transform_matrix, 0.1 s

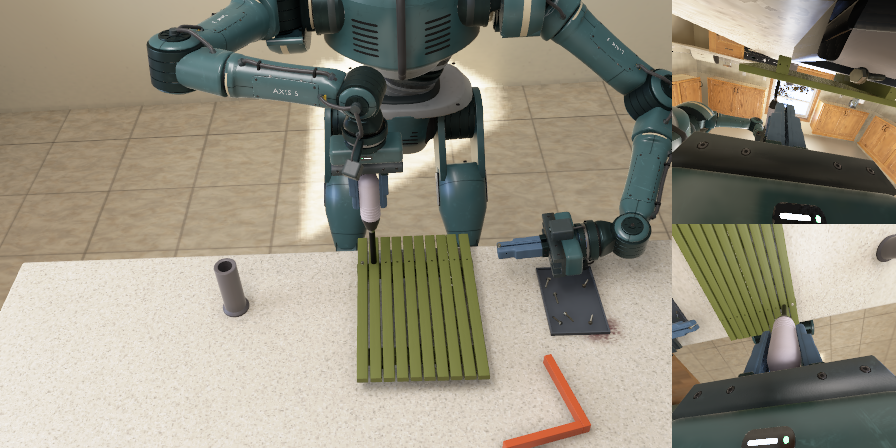R 413 -59 190, 0 0 -100, 3 -100 0, 34. L 418 168 68, 2 -99 -11, 100 2 0, 2. Base. Camera 1299 -4 986, -72 -9 -69, -5 100 -8
right matrix: 1.000 0.027 0.000 0.413 0.027 -1.000 0.000 -0.059 0.000 0.000 -1.000 0.190; gripper: 0.034
left matrix: -0.004 1.000 0.022 0.418 0.110 0.023 -0.994 0.168 -0.994 -0.001 -0.110 0.068; gripper: 0.002
base: 0.000 0.000 0.000

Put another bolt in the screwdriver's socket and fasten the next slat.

right matrix: 1.000 0.027 0.000 0.413 0.027 -1.000 0.003 -0.059 0.000 -0.003 -1.000 0.186; gripper: 0.000
left matrix: -0.002 1.000 0.022 0.417 0.114 0.022 -0.993 0.159 -0.993 0.000 -0.114 0.067; gripper: 0.000
